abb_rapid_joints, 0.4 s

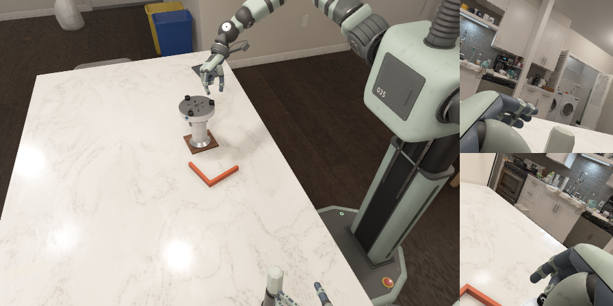R joints 145 57 3 95 -7 -29 -50, 530 -330 1027, 1 45 -89, 93 32 17, 23, tips 13 14 104, 13 64 106, 6 36 62, -8 34 55. L joints 57 62 72 58 -60 -43 -6, 535 338 963, 13 -98 -18, -95 -7 -30, 81, tips 13 9 104, 18 -86 105, 4 -88 105, -10 -88 102. Torso joints 765. Base. Camera 742 543 1613, -21 -68 -70, -96 30 -1
T_ROB_R: MoveAbsJ [145.3,57.5,2.9,94.9,-7.1,-29.3,-50.3], vmax, fine, tool0;
T_ROB_R: g_MoveTo 23.4;
T_ROB_R: Set_thumb [12.7,14.2,104.5];
T_ROB_R: Set_index [12.6,64.1,105.8];
T_ROB_R: Set_middle [5.6,36.3,61.9];
T_ROB_R: Set_ring [-8.0,34.1,55.4];
T_ROB_L: MoveAbsJ [56.7,62.3,72.4,58.3,-60.4,-43.3,-5.7], vmax, fine, tool0;
T_ROB_L: g_MoveTo 80.6;
T_ROB_L: Set_thumb [12.8,9.1,103.7];
T_ROB_L: Set_index [17.5,-86.0,105.3];
T_ROB_L: Set_middle [3.5,-87.7,105.4];
T_ROB_L: Set_ring [-10.3,-87.9,102.5];
Set_torso [765.2];
Set_base [0.0,0.0,0.0];

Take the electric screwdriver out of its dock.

T_ROB_R: MoveAbsJ [145.2,57.4,2.9,94.8,-7.1,-29.3,-50.2], vmax, fine, tool0;
T_ROB_R: g_MoveTo 23.7;
T_ROB_R: Set_thumb [12.7,13.9,104.5];
T_ROB_R: Set_index [12.6,63.4,105.8];
T_ROB_R: Set_middle [5.6,36.4,61.6];
T_ROB_R: Set_ring [-8.0,34.1,55.5];
T_ROB_L: MoveAbsJ [39.5,58.2,82.6,60.1,-69.9,-25.0,0.1], vmax, fine, tool0;
T_ROB_L: Set_thumb [13.1,9.8,103.2];
T_ROB_L: Set_index [17.6,-88.1,105.2];
T_ROB_L: Set_middle [3.5,-87.5,105.4];
Set_base [-0.1,0.0,0.0];
